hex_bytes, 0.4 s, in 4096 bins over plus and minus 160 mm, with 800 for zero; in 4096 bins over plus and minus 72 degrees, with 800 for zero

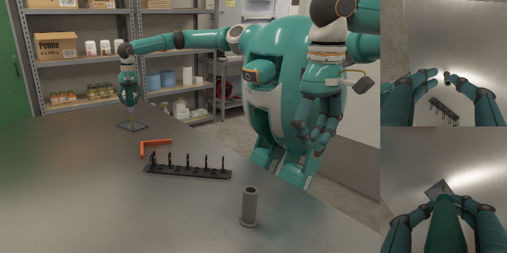R -289 354 1260, -1 100 1, -96 -1 -27, 26, tips 0 -22 145, 12 21 145, -12 21 146. L 235 218 494, 0 100 0, -85 0 -52, 22, tips 0 20 145, 12 -19 147, -12 -18 146. Base. Camera 1259, -1 36 93, 100 2 0

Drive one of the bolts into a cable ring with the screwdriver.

8457947FE8017FE831E7F800800800800800800800800800800800800800800800D36800800800800800800800800800800800800
